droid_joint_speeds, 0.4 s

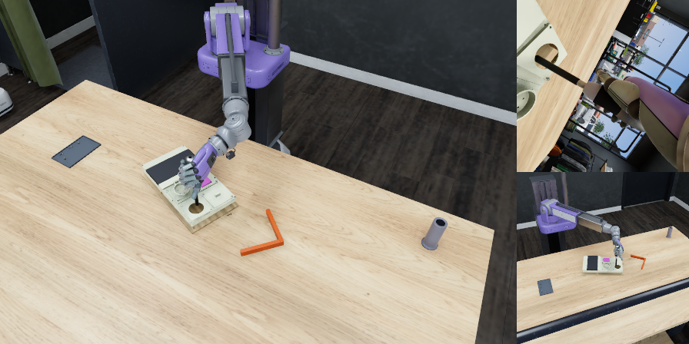R joints -34 90 213 -71 -54 -4, 817 297 176, 52 -81 -29, 83 56 -7, 0, tips 65 95 79, 21 43 86, 5 35 82, -11 34 78, -28 40 74. Torso joints 520. Base. Camera 1425 892 1021, -62 -33 -71, -48 88 1

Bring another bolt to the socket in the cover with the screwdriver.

[0.00, 0.00, -0.003, 0.00, 0.00, 0.00, 1.00, 0.000, 0.000, 0.000, 0.000, 0.000, 0.000, 0.000, 0.000, 0.000, 0.000, 0.000, 0.000, 0.000, 0.000, 0.000, 0.000, 0.000, 0.000, 0.000]
